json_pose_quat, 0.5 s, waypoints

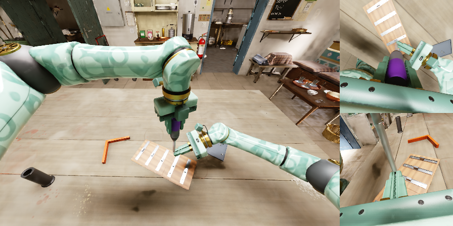R 411 -20 873, -25 90 -37, 96 26 0, 2. L 408 -9 1047, -1 -1 -100, 43 -90 0, 33. Base. Camera 165 2 1339, 73 2 -68, 2 -100 0
{"right": {"position": [0.411, -0.020, 0.873], "rotation": [0.446, -0.502, -0.659, -0.340], "gripper": 0.002}, "left": {"position": [0.408, -0.009, 1.047], "rotation": [0.002, 0.975, 0.222, -0.004], "gripper": 0.033}, "base": [0.000, 0.000, 0.000]}

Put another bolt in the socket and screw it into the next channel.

{"right": {"position": [0.411, -0.017, 0.880], "rotation": [0.517, -0.460, -0.604, -0.395], "gripper": 0.004}, "left": {"position": [0.408, -0.009, 1.046], "rotation": [0.002, 0.975, 0.222, -0.003], "gripper": 0.023}}
